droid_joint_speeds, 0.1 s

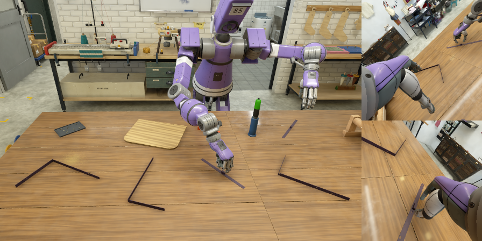R joints 79 15 -47 57 52 -56 -14, 662 -64 800, 0 0 -100, 79 62 0, 18, tips 15 24 125, 15 70 125, 6 43 74, -10 40 66. L joints 78 84 -38 119 81 -68 19, 469 330 1040, 0 1 -100, -97 25 0, 96, tips 15 12 123, 21 -106 124, 4 -106 125, -13 -107 122. Torso joints 417. Base. Camera 1521 -305 1547, -86 5 -50, 4 100 2

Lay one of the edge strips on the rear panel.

[-0.05, -0.07, 0.00, -0.18, 0.00, 0.15, -0.10, 0.81, 0.000, 0.000, 0.000, 0.000, 0.000, 0.000, 0.000, 0.000, 0.000, 0.000, 0.000, 0.000, 0.00, 0.00, 0.00, 0.00, 0.00, 0.01, 0.00, 0.00, 0.000, 0.000, 0.000, 0.000, 0.000, 0.000, 0.000, 0.000, 0.000, 0.000, 0.000, 0.000, 0.000, 0.000, 0.000, 0.00]
